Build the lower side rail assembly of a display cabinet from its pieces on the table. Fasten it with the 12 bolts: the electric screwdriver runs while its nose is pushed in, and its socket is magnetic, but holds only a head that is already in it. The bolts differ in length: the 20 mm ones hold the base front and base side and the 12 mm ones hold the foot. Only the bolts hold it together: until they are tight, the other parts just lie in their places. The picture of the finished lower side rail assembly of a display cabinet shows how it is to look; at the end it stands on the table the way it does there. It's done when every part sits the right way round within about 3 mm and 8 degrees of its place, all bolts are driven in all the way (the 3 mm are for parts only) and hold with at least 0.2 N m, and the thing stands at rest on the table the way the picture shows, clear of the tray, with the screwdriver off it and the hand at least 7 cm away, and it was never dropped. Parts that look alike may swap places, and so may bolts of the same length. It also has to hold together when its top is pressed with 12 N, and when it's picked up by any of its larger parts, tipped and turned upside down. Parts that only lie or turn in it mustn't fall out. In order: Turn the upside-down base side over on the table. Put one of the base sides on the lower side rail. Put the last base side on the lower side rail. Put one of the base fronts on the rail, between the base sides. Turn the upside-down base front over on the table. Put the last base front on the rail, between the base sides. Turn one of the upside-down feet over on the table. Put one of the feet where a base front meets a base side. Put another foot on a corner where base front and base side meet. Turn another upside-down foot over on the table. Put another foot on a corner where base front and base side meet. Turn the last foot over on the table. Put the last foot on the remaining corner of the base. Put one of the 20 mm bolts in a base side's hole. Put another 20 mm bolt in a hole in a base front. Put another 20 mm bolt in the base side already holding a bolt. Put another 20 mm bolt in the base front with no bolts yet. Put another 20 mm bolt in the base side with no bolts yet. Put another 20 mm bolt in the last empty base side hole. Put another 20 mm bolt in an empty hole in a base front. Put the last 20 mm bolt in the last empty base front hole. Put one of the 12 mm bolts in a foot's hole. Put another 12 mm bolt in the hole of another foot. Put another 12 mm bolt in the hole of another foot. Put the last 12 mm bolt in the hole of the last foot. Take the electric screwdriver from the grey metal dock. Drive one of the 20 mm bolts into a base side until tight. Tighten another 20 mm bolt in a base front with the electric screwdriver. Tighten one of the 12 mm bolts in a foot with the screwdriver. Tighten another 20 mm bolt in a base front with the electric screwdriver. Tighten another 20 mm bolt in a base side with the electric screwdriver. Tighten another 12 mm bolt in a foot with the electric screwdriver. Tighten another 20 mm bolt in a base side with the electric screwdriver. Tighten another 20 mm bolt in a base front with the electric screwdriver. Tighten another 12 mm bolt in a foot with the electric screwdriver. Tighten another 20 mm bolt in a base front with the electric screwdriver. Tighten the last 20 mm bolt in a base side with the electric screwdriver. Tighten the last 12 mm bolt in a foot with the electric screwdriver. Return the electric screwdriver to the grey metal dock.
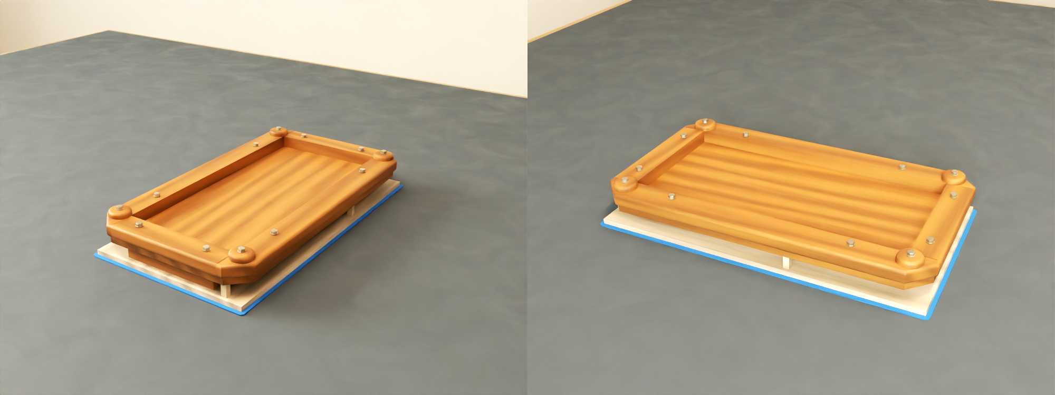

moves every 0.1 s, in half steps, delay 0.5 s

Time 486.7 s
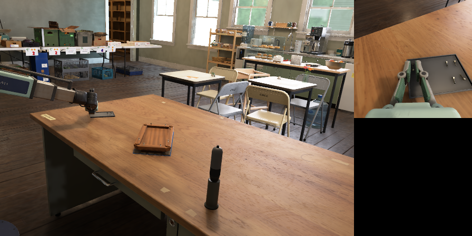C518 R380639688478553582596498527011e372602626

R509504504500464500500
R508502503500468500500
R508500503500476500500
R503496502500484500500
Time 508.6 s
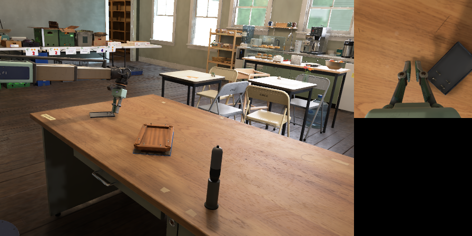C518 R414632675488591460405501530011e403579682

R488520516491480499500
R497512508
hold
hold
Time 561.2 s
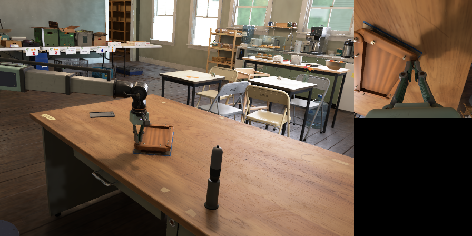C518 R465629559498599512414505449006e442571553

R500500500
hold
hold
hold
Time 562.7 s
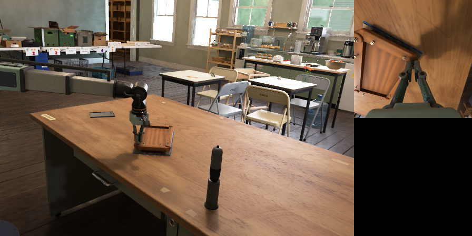C518 R465629559498599512414505449006e442571553

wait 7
R501502498
hold
hold
R500502497
hold
R500504500
R500504500
R500506500
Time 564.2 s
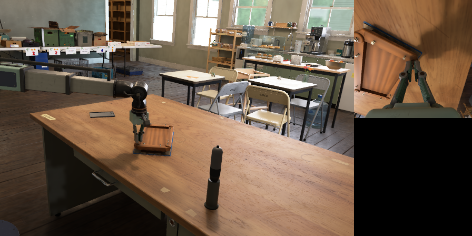C518 R465629559498599512414505449006e443571553

hold
R500506500
R500500500
hold
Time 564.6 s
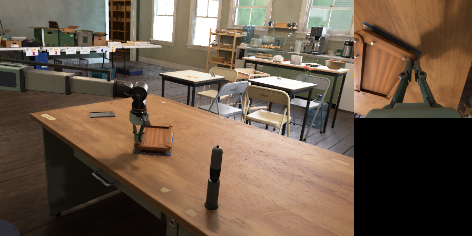C518 R465630559498599512414505449006e443572553

hold
hold
hold
hold
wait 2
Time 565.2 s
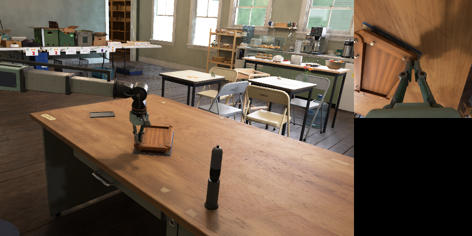C518 R465630559498599512414505449006e443572553

R500496500
hold
R500494500
hold
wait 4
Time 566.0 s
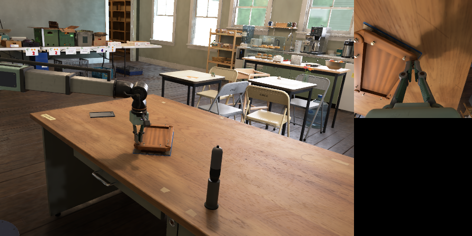C518 R465629559498599512414505449006e443571553

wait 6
R499502502
hold
R498504503
hold
hold
R499502502
R500504500
R500506500
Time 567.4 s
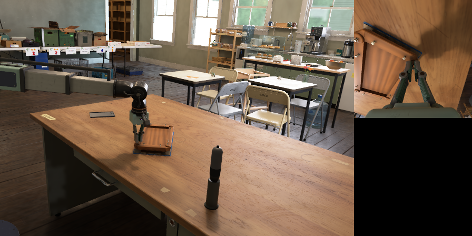C518 R465629559498599512414505449006e442571553

R500506500
R500500500
hold
hold
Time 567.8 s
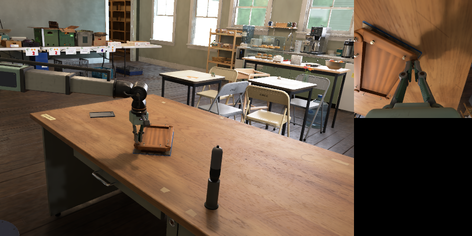C518 R465629559498599512414505449006e442571553

hold
hold
hold
hold
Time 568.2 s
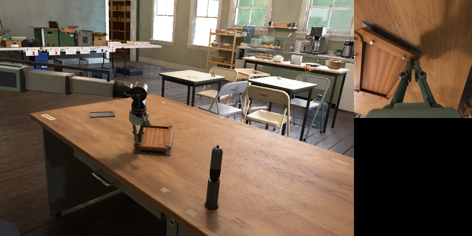C518 R465630559498599512414505449006e442572553

hold
R500496500
R500494500
hold
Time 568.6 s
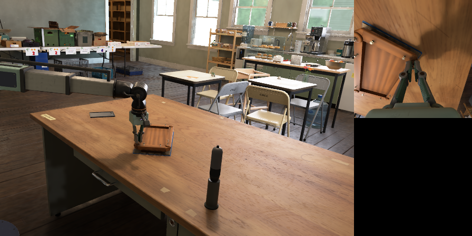C518 R465630559498599512414505449006e442572553

hold
hold
hold
hold
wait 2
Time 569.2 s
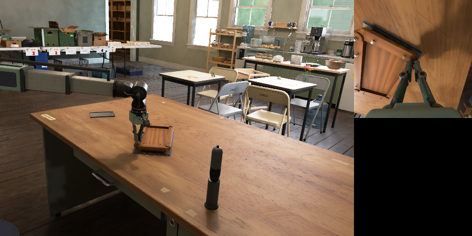C518 R465629559498599512414505449006e442571553

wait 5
R500500497
R500502497
hold
hold
R498502499
hold
R500504500
R500506500
hold
R500504500
R501504498
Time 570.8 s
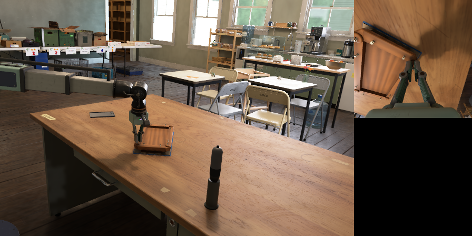C518 R465629559498599512414505449006e442571553

R500500500
hold
hold
hold
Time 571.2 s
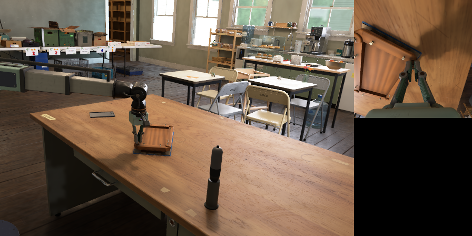C518 R465630559498599512414505449006e442572553

hold
hold
hold
hold
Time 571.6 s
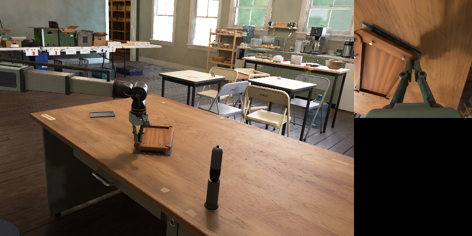C518 R465630559498599512414505449006e442572553

R500498500
R500494500
hold
hold
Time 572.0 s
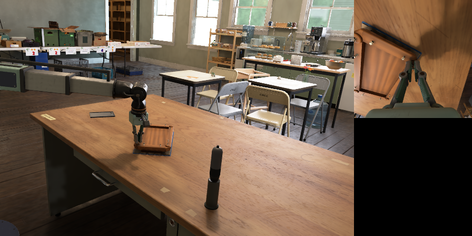C518 R465630559498599512414505449006e442572553

hold
hold
hold
hold
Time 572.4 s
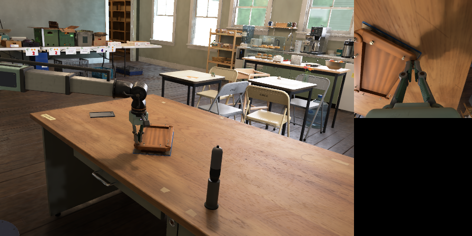C518 R465629559498599512414505449006e442571553

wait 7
R501500498
R503502500
R504502498
hold
R501502498
hold
R500504500
R500506500
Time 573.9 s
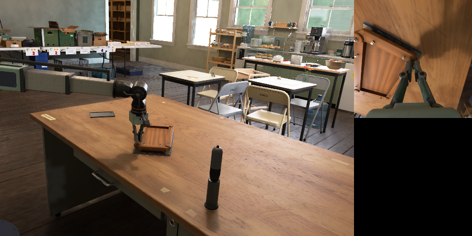C518 R465629559498599512414505449006e442571553

R500506500
hold
R500500500
hold
hold
